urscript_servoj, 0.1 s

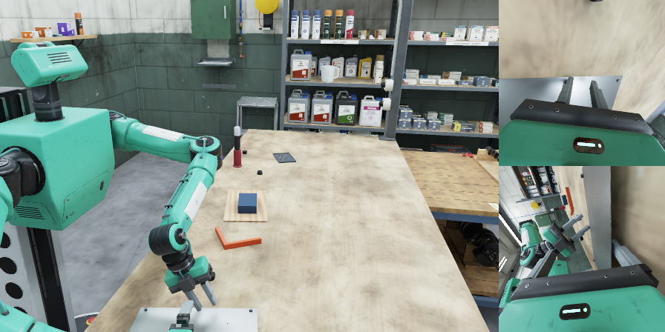R joints 77 58 -107 73 -9 80 -27, 572 -318 68, -19 95 -24, 5 -24 -97, 110. L joints 86 -9 -106 82 63 -81 18, 562 -171 24, 41 8 -91, 89 18 42, 33. Torso joints 552. Base. Camera 850 -977 720, -19 92 -35, 98 21 0
servoj([1.3507, 1.0190, -1.8669, 1.2767, -0.1591, 1.3953, -0.4750]) # right
rq_move(0) # right
servoj([1.4940, -0.1508, -1.8474, 1.4259, 1.1018, -1.4090, 0.3173]) # left
rq_move(178) # left
set_torso([0.552])
set_base([0.000, 0.000, 0.0000])

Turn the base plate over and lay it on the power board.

servoj([1.3536, 1.0201, -1.8645, 1.3065, -0.1597, 1.3676, -0.4658]) # right
servoj([1.4941, -0.1511, -1.8475, 1.4258, 1.1029, -1.4093, 0.3165]) # left
rq_move(177) # left
set_base([0.000, 0.000, -0.0001])
